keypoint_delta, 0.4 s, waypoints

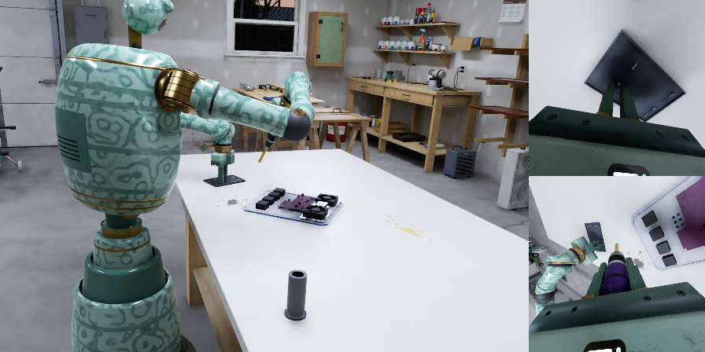R 45 310 1589, -35 87 36, 61 50 -62, 32. L -150 542 1750, 0 100 0, 43 0 90, 12. Base. Camera 557, 1 28 96, 100 -4 0

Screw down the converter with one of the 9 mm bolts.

R500498500520516480481484519 L500501500496499490506499511 B500500500
